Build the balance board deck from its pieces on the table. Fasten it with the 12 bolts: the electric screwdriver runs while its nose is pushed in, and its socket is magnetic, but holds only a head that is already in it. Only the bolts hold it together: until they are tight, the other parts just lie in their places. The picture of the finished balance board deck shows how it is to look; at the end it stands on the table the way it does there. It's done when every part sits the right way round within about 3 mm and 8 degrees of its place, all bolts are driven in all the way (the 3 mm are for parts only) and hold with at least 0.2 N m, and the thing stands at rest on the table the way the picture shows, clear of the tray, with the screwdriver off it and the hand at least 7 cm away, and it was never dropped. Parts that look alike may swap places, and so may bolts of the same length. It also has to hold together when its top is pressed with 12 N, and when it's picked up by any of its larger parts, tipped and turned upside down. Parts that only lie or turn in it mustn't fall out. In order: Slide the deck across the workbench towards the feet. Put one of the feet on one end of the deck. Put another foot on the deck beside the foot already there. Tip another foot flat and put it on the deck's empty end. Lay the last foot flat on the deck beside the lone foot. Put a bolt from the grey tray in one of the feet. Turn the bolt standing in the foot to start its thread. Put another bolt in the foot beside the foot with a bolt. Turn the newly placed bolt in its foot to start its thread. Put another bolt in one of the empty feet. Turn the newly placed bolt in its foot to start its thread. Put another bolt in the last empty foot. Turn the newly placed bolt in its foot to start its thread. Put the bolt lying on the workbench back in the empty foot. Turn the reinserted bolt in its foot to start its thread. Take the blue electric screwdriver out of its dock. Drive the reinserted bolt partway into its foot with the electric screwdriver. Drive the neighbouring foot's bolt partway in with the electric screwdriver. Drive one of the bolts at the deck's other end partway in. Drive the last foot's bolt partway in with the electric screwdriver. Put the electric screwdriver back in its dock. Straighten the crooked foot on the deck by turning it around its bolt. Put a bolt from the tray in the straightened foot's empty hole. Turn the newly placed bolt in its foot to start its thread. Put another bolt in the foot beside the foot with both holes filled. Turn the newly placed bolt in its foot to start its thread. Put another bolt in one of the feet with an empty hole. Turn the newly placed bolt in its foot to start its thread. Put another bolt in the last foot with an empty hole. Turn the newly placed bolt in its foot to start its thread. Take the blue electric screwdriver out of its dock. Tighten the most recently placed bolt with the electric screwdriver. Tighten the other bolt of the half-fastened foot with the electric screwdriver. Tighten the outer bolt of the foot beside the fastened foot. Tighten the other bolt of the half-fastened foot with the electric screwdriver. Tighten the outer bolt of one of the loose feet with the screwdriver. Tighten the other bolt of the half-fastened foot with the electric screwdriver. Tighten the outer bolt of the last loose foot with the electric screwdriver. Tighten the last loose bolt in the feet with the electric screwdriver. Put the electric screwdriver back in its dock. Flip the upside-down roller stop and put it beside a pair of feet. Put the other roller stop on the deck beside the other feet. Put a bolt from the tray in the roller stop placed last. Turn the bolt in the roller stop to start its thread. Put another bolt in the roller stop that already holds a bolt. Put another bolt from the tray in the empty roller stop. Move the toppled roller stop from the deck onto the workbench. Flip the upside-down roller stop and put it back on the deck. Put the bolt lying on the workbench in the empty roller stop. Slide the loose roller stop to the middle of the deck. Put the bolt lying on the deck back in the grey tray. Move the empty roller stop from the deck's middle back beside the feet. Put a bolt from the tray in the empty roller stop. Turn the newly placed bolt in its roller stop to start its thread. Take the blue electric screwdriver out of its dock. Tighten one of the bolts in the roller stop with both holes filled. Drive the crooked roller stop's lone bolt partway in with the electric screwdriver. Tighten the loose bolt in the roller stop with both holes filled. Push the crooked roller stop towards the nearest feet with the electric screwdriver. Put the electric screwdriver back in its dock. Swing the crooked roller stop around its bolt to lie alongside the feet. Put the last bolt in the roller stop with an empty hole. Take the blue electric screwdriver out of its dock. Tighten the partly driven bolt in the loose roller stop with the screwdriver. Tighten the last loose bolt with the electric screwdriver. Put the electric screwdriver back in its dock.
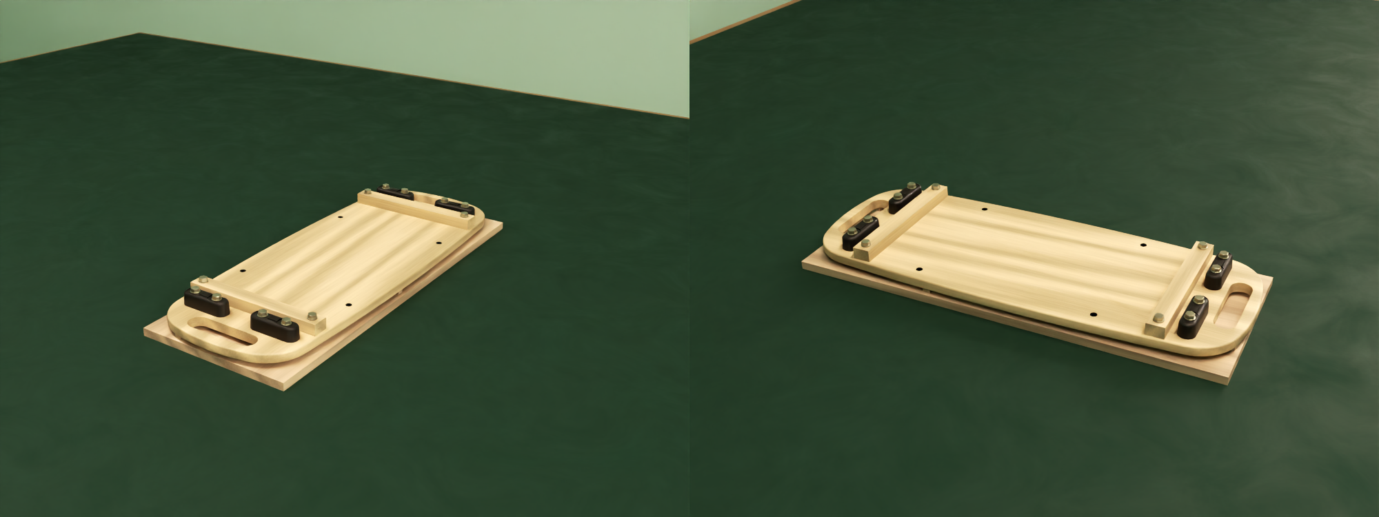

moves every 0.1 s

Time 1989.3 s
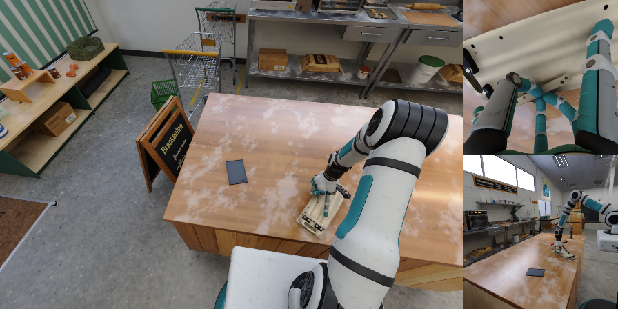C551 R604717366500600499405501532004t500492632i607465634m507509633r494509633l389464631e582566320

Ri504499497l501500501
hold
hold
hold
Rl499500499
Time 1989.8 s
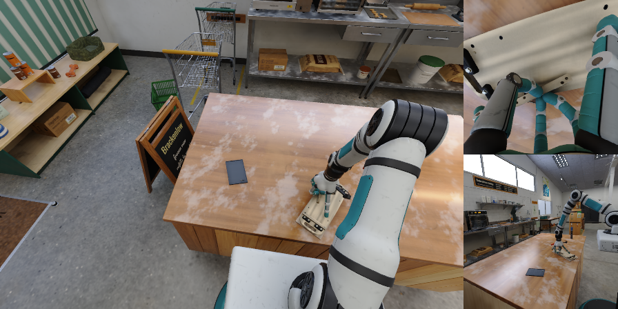C551 R604717366500600499405501532004t500492632i611464631m507509633r494509633l390464632e582566320

hold
hold
Rl501500500
Rt500499500l501500500
hold
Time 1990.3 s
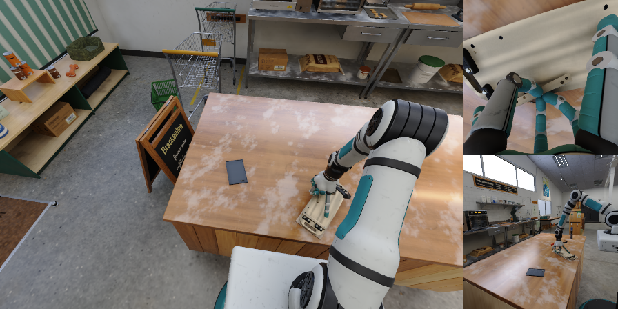C551 R604717366500600499405501532004t500492632i611464631m506509633r494509633l391464632e582566320

Rl499500500
R500498499
R500495499
R501494499501500501500t500501500
R501494499
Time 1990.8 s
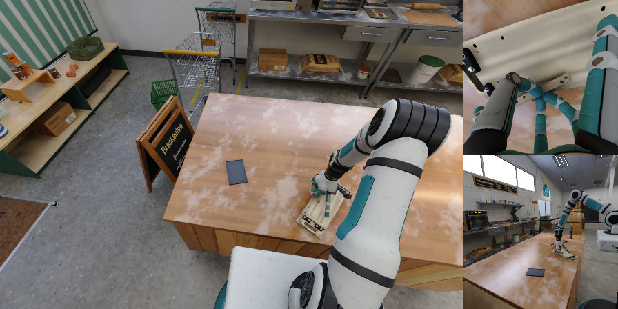C551 R604716366500600500405500532003t500491632i611464631m506508633r494508633l389464631e582565320

R500494499501500500500
R499494500501500500500
hold
R500498499l499500499
hold
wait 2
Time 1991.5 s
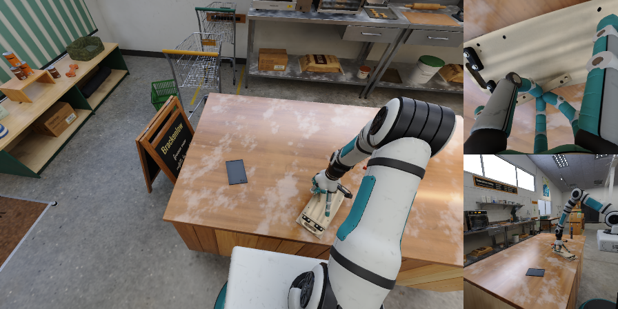C551 R604714366500600501405499532003t500491632i611464631m506508633r494508633l391465633e582564319

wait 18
Rm499500500
hold
hold
hold
hold
hold
hold
hold
hold
Rm500500499
hold
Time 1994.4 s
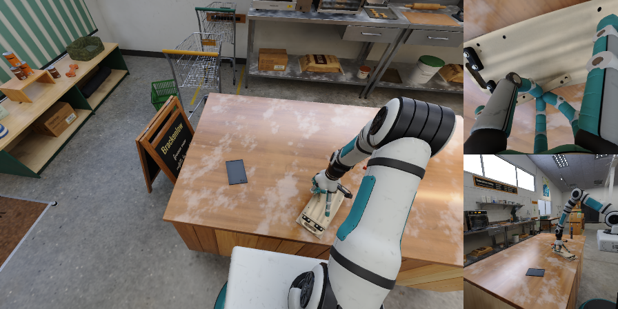C551 R604714366500600501405499532003t500492632i611464631m506509633r494508633l391465633e582564319

hold
hold
hold
Rm500499500
hold
hold
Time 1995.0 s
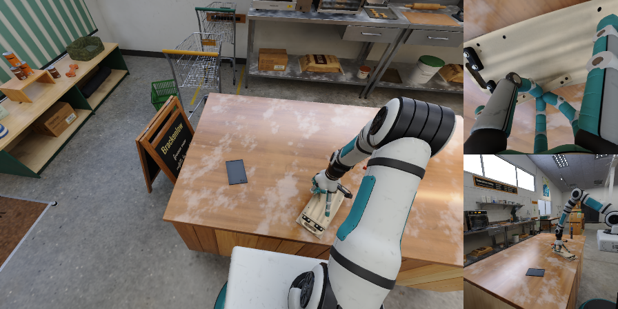C551 R604714366500600501405499532003t500492632i611464631m506509633r494508633l391465633e582564319

hold
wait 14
R499498501
R497496503l499499499
R496495504i499500501
R496495505
